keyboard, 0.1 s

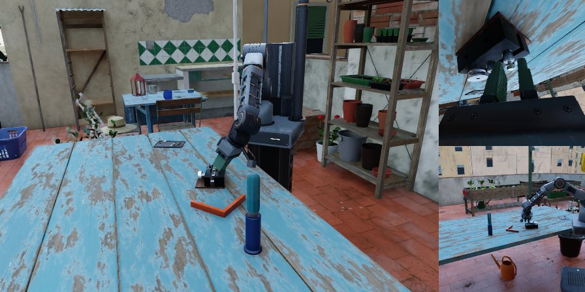R -9 428 1042, -51 85 15, -51 -16 -84, 19. Base. Camera 1277, -1 32 95, 100 3 0

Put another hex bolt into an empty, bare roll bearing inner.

> a7 r11 w14 k1 e2 l3
